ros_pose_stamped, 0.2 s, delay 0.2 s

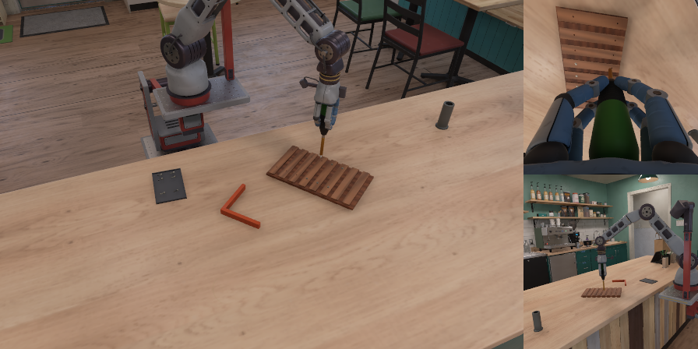R 806 318 179, 0 2 -100, -69 72 2, 6, tips 21 -10 145, 18 13 146, -18 12 145, -18 -11 145. Base. Camera 1757 -284 928, -70 28 -66, 38 93 0
pose: {position: {x: 0.8063, y: 0.3176, z: 0.1791}, orientation: {x: -0.373, y: 0.928, z: 0.009, w: 0.002}}
gripper: {position: 0.0065}
thumb: {thumb_x: 0.0206, thumb_y: -0.0096, thumb_z: 0.1446}
index: {index_x: 0.0184, index_y: 0.0129, index_z: 0.1458}
middle: {middle_x: -0.0184, middle_y: 0.0124, middle_z: 0.1449}
ring: {ring_x: -0.0184, ring_y: -0.0114, ring_z: 0.1455}
base: {forward: 0.0000, left: 0.0000, turn_left: 0.000}

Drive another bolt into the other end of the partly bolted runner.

pose: {position: {x: 0.8076, y: 0.3237, z: 0.1731}, orientation: {x: -0.368, y: 0.930, z: 0.016, w: 0.005}}
gripper: {position: 0.0000}
thumb: {thumb_x: 0.0184, thumb_y: 0.0025, thumb_z: 0.1385}
index: {index_x: 0.0194, index_y: -0.0091, index_z: 0.1348}
middle: {middle_x: -0.0174, middle_y: -0.0076, middle_z: 0.1339}
ring: {ring_x: -0.0174, ring_y: 0.0097, ring_z: 0.1354}
